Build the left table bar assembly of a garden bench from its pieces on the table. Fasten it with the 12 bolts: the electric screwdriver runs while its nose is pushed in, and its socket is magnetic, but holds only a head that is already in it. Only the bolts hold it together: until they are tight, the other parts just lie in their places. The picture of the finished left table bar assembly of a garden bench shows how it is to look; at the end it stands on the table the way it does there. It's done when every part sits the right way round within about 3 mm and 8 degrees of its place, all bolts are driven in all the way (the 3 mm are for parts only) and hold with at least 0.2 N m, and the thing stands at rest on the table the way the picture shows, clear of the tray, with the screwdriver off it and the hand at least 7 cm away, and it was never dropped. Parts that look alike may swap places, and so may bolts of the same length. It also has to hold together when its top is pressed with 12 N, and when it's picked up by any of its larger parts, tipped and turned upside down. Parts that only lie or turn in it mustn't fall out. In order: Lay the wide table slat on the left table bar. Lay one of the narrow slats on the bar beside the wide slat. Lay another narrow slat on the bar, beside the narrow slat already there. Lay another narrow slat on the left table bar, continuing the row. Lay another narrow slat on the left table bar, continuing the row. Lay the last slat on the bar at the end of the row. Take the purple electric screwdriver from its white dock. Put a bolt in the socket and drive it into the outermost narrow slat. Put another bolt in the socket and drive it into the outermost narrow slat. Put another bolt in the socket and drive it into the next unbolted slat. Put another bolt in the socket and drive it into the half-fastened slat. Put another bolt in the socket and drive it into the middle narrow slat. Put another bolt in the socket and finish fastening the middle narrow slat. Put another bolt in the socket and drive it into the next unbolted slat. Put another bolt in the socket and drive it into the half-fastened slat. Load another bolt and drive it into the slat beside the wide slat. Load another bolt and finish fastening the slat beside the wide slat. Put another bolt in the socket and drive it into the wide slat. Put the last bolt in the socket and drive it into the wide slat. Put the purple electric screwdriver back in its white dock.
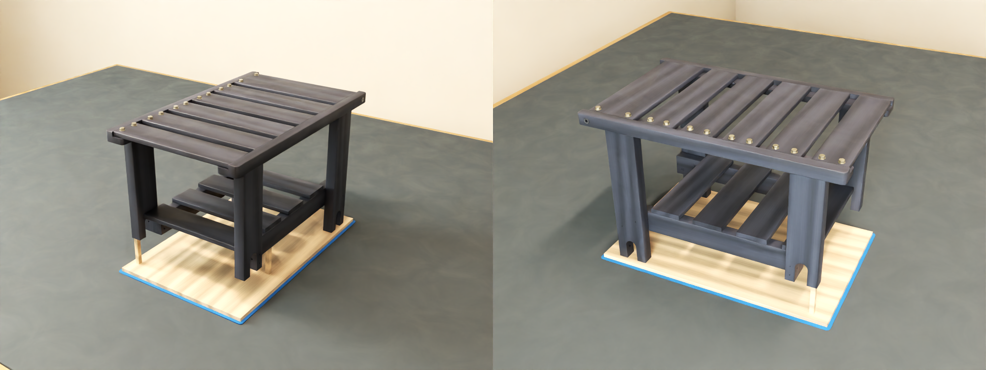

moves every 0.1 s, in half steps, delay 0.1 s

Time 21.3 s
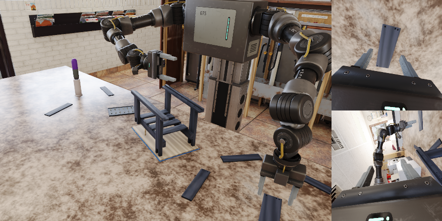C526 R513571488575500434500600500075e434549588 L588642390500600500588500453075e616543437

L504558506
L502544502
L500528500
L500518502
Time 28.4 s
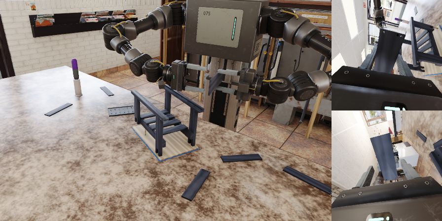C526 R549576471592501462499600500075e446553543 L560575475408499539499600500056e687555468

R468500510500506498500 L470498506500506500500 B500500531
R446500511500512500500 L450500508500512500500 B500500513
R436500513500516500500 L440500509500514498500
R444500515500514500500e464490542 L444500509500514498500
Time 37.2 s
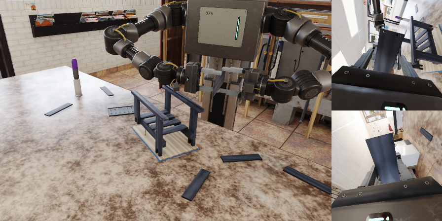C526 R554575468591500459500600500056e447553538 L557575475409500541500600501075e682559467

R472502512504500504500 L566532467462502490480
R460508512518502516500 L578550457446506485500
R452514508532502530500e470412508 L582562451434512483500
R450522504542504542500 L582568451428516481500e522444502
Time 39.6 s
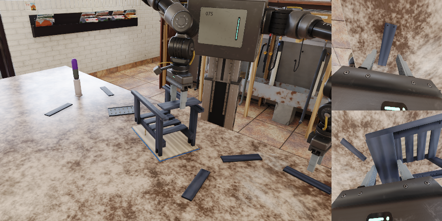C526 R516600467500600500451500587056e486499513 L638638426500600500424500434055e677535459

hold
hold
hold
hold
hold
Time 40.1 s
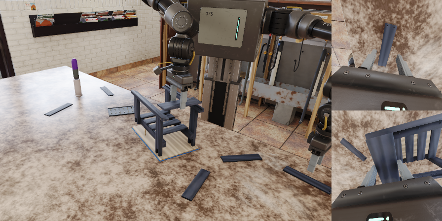C526 R516600468500600500451500587056e485499513 L638638426500600500425500434055e677535459

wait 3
R502506502500502498500
R504514502502502496500
R506522502502500494500
R508524502504500492500
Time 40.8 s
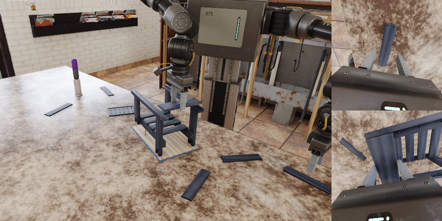C526 R517601468501600501452500588056e485502513 L638638426500600500425500434055e677535459

R506520502502500494500
R500514500
R496510498
R494508498
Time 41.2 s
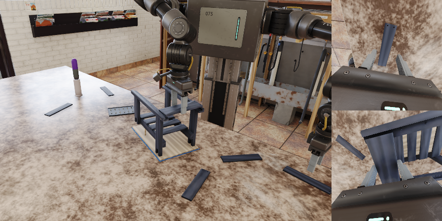C526 R517605468505600502452501588056e484505512 L638638426500600500425500434055e677535459

R494504496
R494502498
R494502498
R496502498e504496500
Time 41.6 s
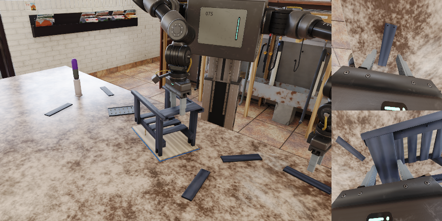C526 R516606467505600502452501588056e483505512 L638638426500600500425500434055e677535459

hold
R496502498498500504500
R496504498496500506500
R498504500496500508500
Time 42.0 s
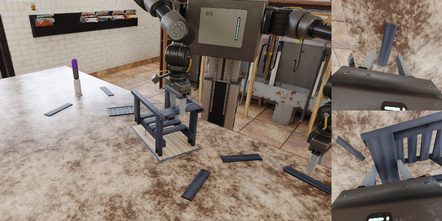C526 R516606467503600501452501588056e485504512 L638638426500600500425500434055e677535459

hold
R498504502498500504500
R498504504
R498504506
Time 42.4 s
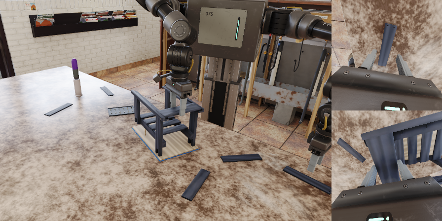C526 R516607467501600499452501588056e485504512 L638638426500600500425500434055e677535459

R498504508
R498504508
R500504504
R502504500502500500514
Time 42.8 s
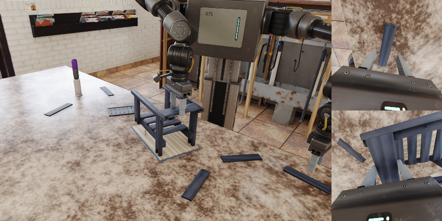C526 R516607468500600499452501588056e485504512 L638638426500600500425500434055e677535459

R504504498502500500507
hold
R502504500
hold
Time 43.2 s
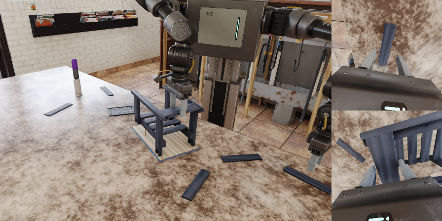C526 R517607468500600500452500588063e486505512 L638638426500600500425500434055e677535459

hold
hold
hold
hold
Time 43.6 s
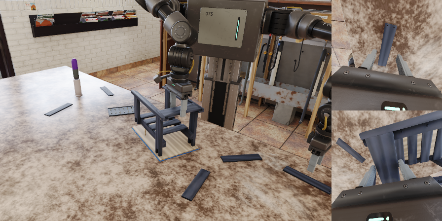C526 R516607468500600500452500588063e486505512 L638638426500600500425500434055e677535459

hold
R500500500
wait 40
L500500500
R500496500 L500508500
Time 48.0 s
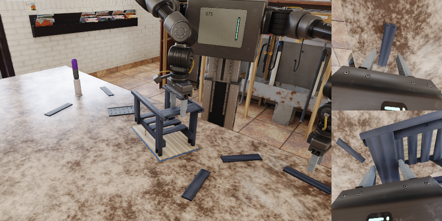C526 R517608468500600500452500588063e486505512 L638638426500600500425500434055e677535459

R500490500 L502520500
R500482500 L504540500
R500474500 L506558498
R500470500 L504562498
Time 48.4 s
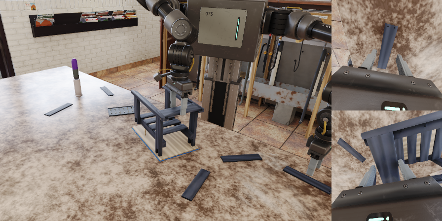C526 R517605468500600500452500588063e486503512 L639645426500600500425500434055e675539459

R500466500 L502552500
R500466502 L500536500
R500466502 L500524502
R500474502 L498514500
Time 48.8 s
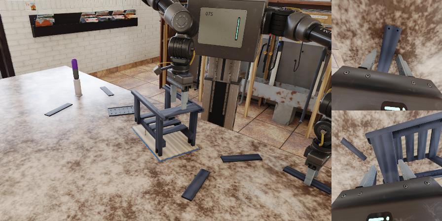C526 R517598468500600500452501588063e485498514 L639654426500600500425500434055e673544458

L500508502
R500498500 L500502500500498500500
L500502500500498500471
hold
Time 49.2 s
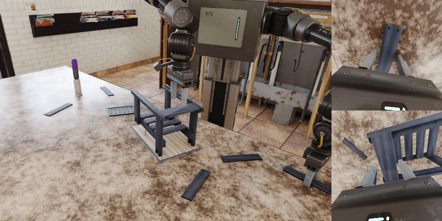C526 R517596468500600500452500588063e485497514 L639654426500600500425500434055e672545458

hold
hold
hold
hold
hold
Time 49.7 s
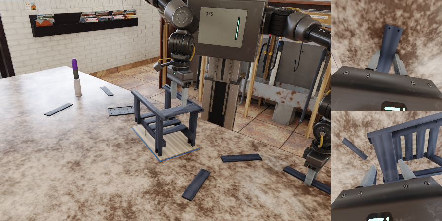C526 R517596468500600500452500588063e485497514 L639654426500600500425500434037e673545458

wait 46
L500498500
L500484502e504484500
L494464504500496500500
L474438514500490500500
R498498504500498500500 L450422524500484500500
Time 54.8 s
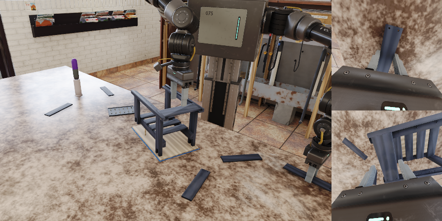C526 R517596467500600500452500588063e485497514 L638650427500600500426500432037e673542458

R490490510500496500500 L430414533500480500500
R474484520500490500500 L420416535502476500500
R448486540500482500500 L410422537502474500500e462462480
R423492559500474500492e430470545 L406428539502472500500
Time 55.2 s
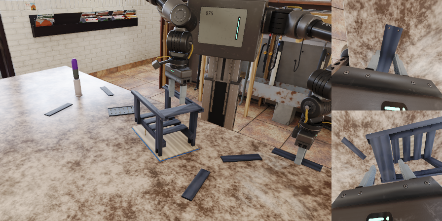C526 R512594471500600500446500584063e481494517 L622632434499600500439499421037e671533456

R409500575500466500500 L408432541500470498500
R405500577500460500500e401488559 L406428537500468500500
R409506577500456500500 L408436539502468500500e430458479
R409504575500452500500e399516569 L402434537502466500500e416438481
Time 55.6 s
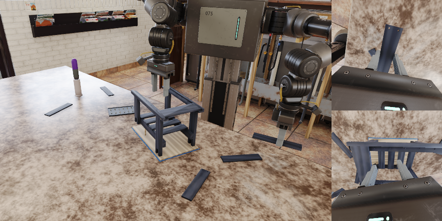C526 R494594486501600500427501568055e463492529 L604619442500600499457499410037e659526452

R407502575500450502500e405516575 L402440541502466500500e408438485
R405508577502448500500e405530583 L402446545500464500500e408448491
R405510575500446500500e415526585 L400450547500464500500e404448497
R409514575500444500500e419536587 L400454545500464500500
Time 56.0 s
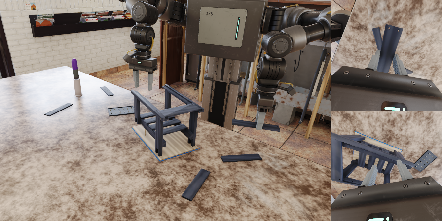C526 R479595499501600500409501542055e449494541 L587609449500600500477500403037e645517450

R409518577500442502500 L396456545500464500500
R411522575500442502500e433544593 L396462545502464502500e402472509
R411526573500442502500 L396466545500466502500e396460519
R411532573502442502500 L396470545500466500500
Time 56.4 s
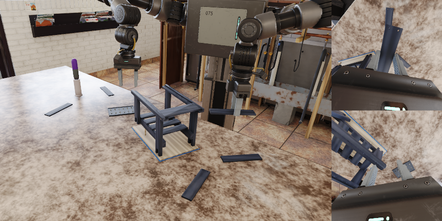C526 R459600517500600499400500499055e431504565 L564600460500600500504500400037e620507453

R409536573502442502500 L392474549500466500500
R409540573500444500500e461552600 L390478549500468502500e396492531
R409542571500446500500 L390482547500470502500
R409542571500448500500 L390482545500472500500e398490547
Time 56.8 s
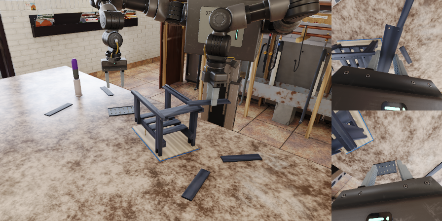C526 R441608531501600500408501462055e424512584 L543595470500600500526500403037e599504459

R411546571500448502500e483546586 L390488547500474500500e395484557
R415550569500450502500 L394494545500476500500
R417554567500454502500e493550572 L396504545500478502500
R421554563500458500500 L410516539500482502500e417524555
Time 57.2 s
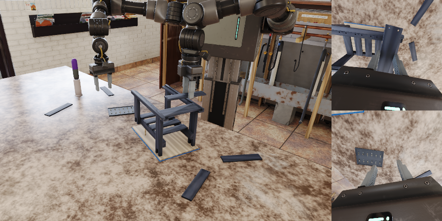C526 R424617545500600500426500433055e422521600 L521594479500600500542500409037e579504471

R423554559500464500500e499544554 L440528525500488502500
R429546553500470502500 L472528512
R448538540500478502500
R470520520500486502500 L502504498
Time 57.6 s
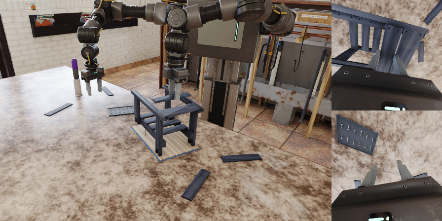C526 R410627556501600500441500419055e422528608 L513599483500600500547500412037e571508476

R488510508
hold
L500500500
hold
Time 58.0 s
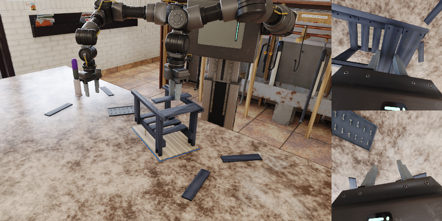C526 R409629557500600500444500417055e422529608 L513599483499600500547501412037e572508476

hold
L502500500500498500500
hold
hold
hold
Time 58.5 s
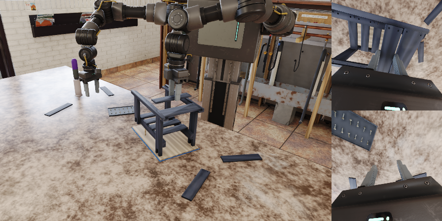C526 R409629557500600500444500417055e422529608 L513599483499600500548501412037e572509476

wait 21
L500500500
L498508500498500502500
L496518500496500504500
L496526498496500506500
L496524498496500506500
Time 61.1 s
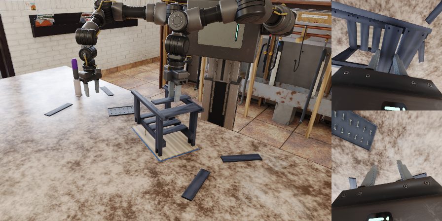C526 R409629557500600500444500417055e422529608 L513602483497600498548500412037e572511476

L500518500
L504512502
L506508504
L506506504
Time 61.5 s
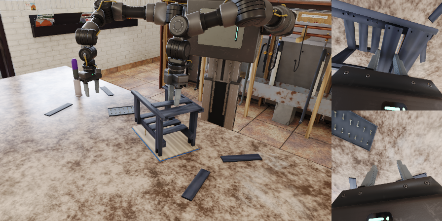C526 R409628557500600500444500417055e422529608 L513605483496600497548500412037e572512475

L504504502
L506504502
L506502502
L506502502
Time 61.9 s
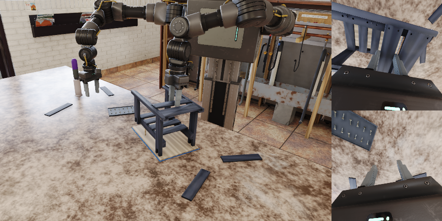C526 R409629557500600500444500417055e422529608 L514605483496600497548500412037e573513474

L506502502502500498500
L506504502504500496500
L504504502504500494500
L504504500504500492500
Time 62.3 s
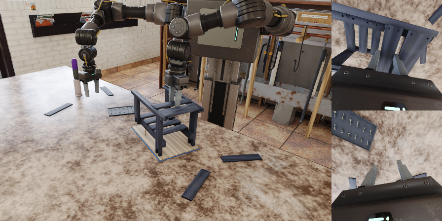C526 R409629557500600500444500417055e422529608 L514606483498600499548500412037e572513474

hold
L504502498
L504504496
L504504494
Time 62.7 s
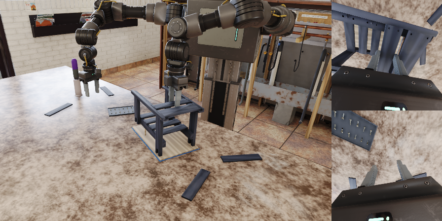C526 R409629557500600500444500417055e422529608 L514606483499600500548500412037e571514475

L504504492
hold
L502502498
L498504500498500500515
L498504502498500500503
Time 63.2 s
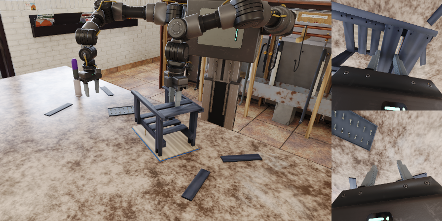C526 R409629557500600500444500417055e422529608 L514606483500600500548500412037e571514475

hold
hold
hold
hold
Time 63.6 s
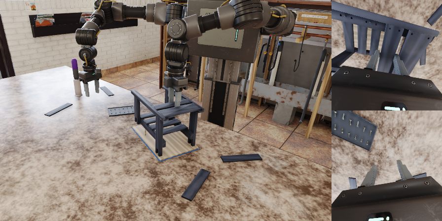C526 R409629557500600500444500417055e422529608 L513607483500600500548500412040e570514476

hold
hold
hold
hold
hold
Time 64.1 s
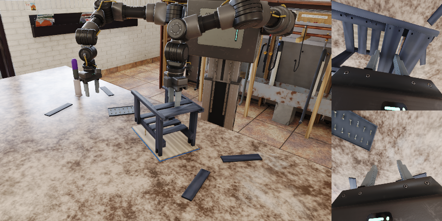C526 R409628557500600500444500417055e422529608 L513607483500600500548500412040e570514476

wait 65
L500498498
L494498496
L486496490
L478494486
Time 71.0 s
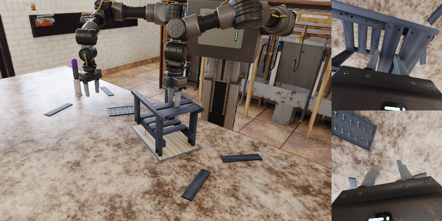C526 R409628557500600500444500417055e422529608 L512607482500600500548500412040e569514477

L472490482
L466490482
L466488482500500500500
L472484486
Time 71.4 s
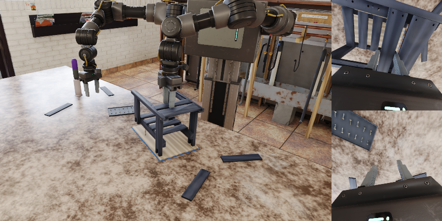C526 R409628557500600500444500417055e422529608 L506605479500600500548500412040e565515481

L482476488
L496472490500504500500
L518472484500510500500
L548474470500522500500e546462462
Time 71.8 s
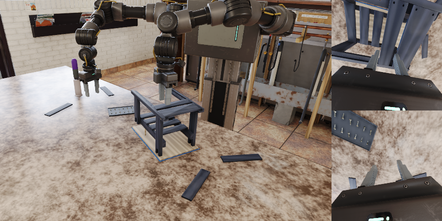C526 R409629557500600500444500417055e422529608 L505600477500600500545500411040e564512483

L576482457500532500516
L595494443500542500500
L599504441502548500500
L599508439500554500500e587476447
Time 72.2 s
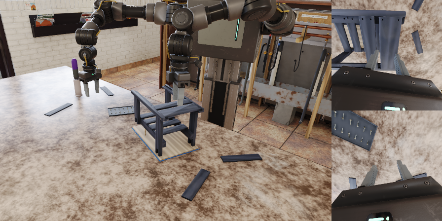C526 R409629557500600500444500417055e422528608 L518598468500600500525500403051e574506474

L597510441500556500500
L599514441500560500500
L597520443502564498500
L595524441500566498500
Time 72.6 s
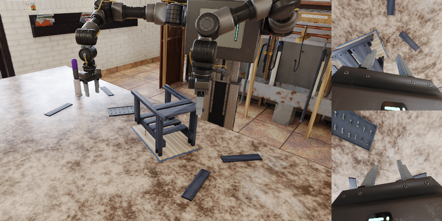C526 R409628557500600500444500417055e422529608 L540601454500600500480500402056e595502462

L593530441500568500500e574508469
L595532441500568500500e582524465
L597536443500568500500e584534465
L595534443500568500500e584540469
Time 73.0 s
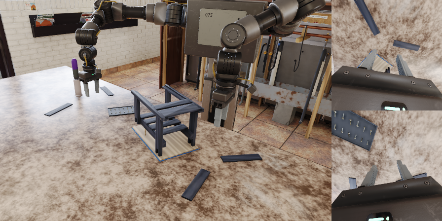C526 R409628557500600500444500417055e422529608 L558607442500600500438500422056e611506455

L593538445500568500500e580542475
L593538445500568500500e580546479
L593538443500564500500e576542485
L593538445500562500500e572540489
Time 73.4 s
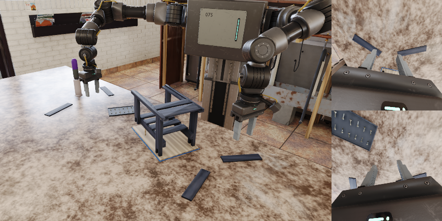C526 R409628557500600500444500417055e422528608 L576614431500600500410500457056e627514451

L593540445498558500500e564538493
L591540445498554500500e560538497
L589540447500550500500e554544499
L587538447500544500500
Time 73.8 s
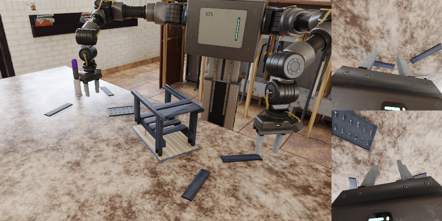C526 R409629557500600500444500417055e422529608 L594623420500600500400500493056e639523449

L574530453498534500500
L554526467498522500500e524526502
L530514480498514500500
L514508492
